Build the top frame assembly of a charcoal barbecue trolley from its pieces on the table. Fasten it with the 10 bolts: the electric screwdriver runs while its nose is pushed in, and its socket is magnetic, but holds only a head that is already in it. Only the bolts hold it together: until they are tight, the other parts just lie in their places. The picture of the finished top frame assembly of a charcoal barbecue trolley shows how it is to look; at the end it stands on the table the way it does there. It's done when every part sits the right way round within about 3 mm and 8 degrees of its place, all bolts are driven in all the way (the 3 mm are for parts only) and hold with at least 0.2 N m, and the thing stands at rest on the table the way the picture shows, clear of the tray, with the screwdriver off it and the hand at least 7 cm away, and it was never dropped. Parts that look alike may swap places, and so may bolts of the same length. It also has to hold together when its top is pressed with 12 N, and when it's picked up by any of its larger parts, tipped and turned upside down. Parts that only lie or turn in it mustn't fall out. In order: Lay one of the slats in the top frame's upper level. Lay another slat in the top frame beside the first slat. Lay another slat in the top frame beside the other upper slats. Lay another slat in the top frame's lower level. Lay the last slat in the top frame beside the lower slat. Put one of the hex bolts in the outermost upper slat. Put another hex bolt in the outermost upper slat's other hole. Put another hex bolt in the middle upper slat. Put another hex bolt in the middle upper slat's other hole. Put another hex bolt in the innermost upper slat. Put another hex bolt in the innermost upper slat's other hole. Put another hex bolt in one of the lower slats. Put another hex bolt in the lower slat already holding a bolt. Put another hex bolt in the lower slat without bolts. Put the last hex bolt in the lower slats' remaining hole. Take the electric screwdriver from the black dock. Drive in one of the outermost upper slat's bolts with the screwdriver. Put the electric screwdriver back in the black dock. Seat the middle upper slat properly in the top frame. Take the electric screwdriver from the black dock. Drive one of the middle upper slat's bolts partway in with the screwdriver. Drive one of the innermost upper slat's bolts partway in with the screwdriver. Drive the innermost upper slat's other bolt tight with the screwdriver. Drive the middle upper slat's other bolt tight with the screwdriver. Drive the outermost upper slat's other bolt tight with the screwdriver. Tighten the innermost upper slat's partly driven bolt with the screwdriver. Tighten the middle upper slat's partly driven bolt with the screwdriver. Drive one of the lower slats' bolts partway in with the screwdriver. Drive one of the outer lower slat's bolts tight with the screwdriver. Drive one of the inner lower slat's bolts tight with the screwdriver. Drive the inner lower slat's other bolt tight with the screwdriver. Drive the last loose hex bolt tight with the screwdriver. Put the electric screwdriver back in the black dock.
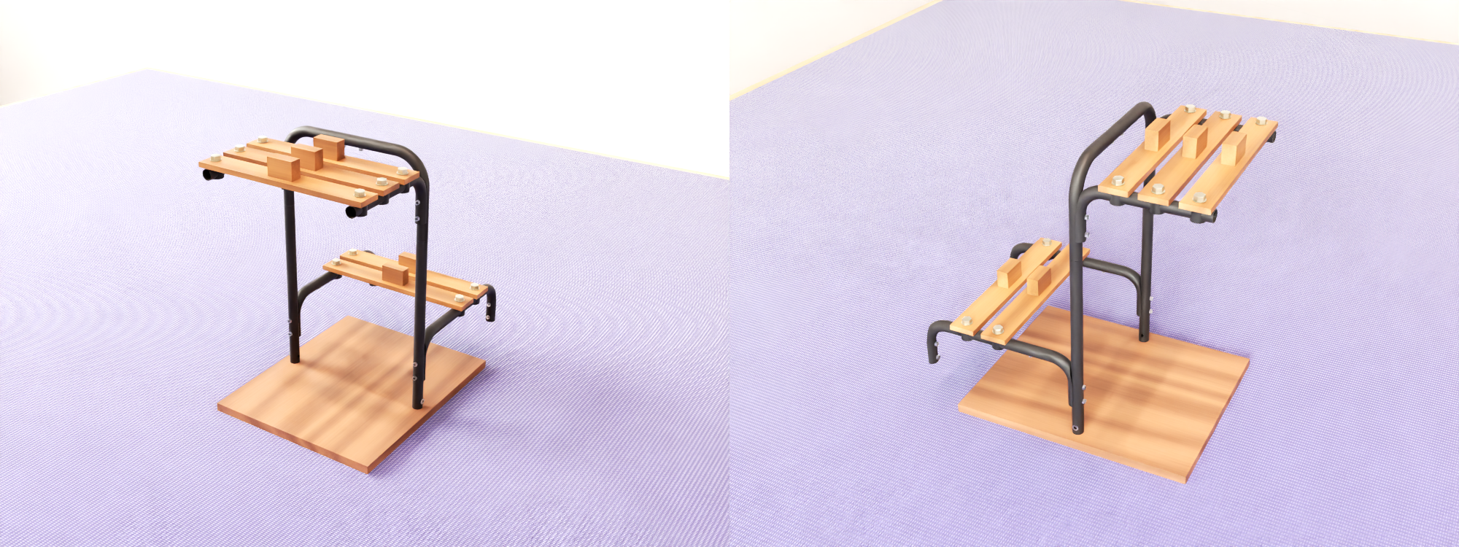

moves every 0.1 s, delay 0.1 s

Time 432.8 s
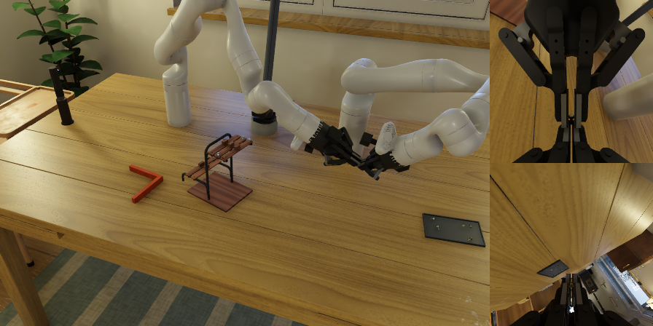C534 R579668501579560490545452575007e478565551 L585668502462568562544455577002e674604503

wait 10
L500500500500500500514
L500500500500500500504
hold
R500501500
hold
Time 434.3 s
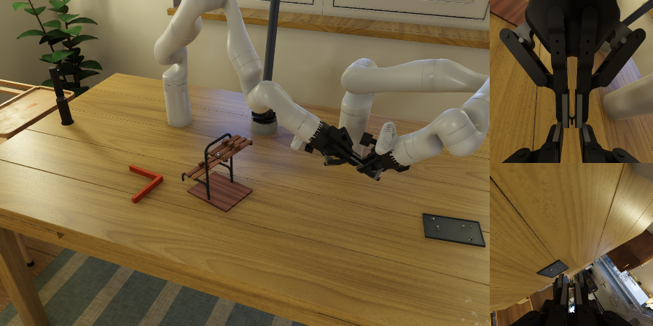C534 R579668501580560490545452575006e478565551 L585668502462568562544455577020e674604503

hold
hold
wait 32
R499499500
R495496501 L505501498
R489493502498499501500 L511502495501499499500
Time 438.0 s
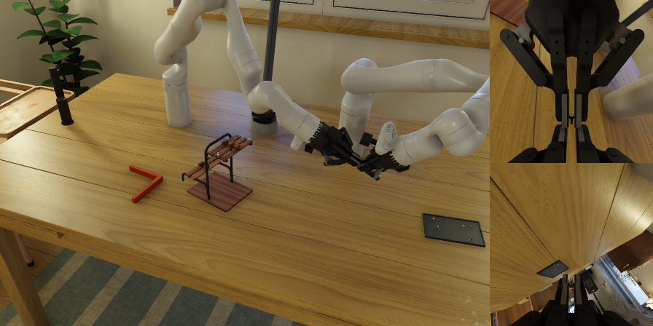C534 R578668501579560490545452575006e478566551 L585668502462568562544455577010e674604503

R479489503493494505500 L518503491503493494500
R472488505487488509500 L521504489505487488500e499479509
R470488504481482512500 L519504489506481482500e491463508
R471492506479478515500 L513504490507477478503
R471493507478476516500 L510504491508475476500e481456503
